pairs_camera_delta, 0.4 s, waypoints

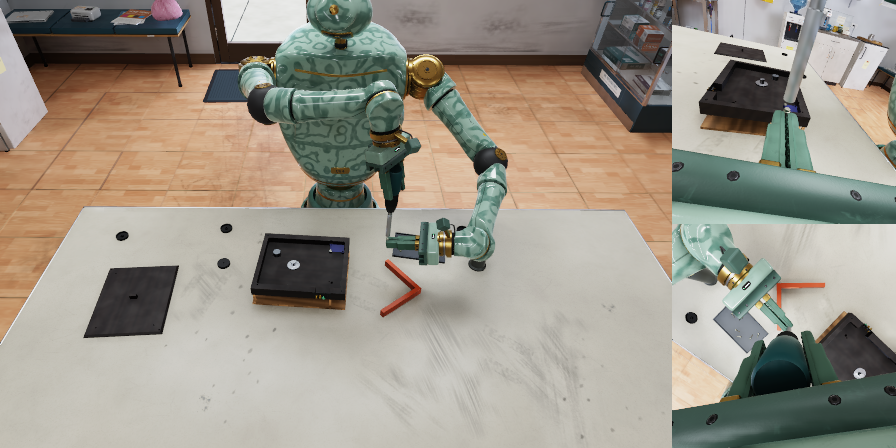R 134 -79 1105, 19 82 53, -65 51 -56, 37. L 141 48 1224, -97 -1 24, 19 -67 72, 2. Base. Camera 991, 0 -74 -68

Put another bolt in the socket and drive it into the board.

R: position x=-1 y=+3 z=+4 grip=-37 | L: position x=+0 y=+0 z=+0 grip=-1 | base forward=+0 left=+0 turn_left=+0.0
